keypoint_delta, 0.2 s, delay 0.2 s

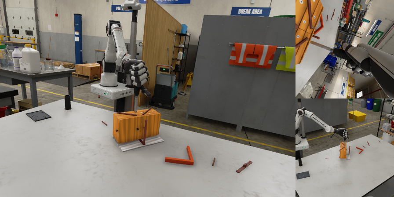R -59 184 757, -21 31 -93, 97 -4 -24, 0, tips 91 136 113, 31 50 90, 7 51 78, -17 53 68, -42 61 68. Base. Camera 503, 3 30 95, 100 -10 0

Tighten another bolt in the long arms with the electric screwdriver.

R513489507499503500499503500t499499501i500500497m500503500r500502498l500500500
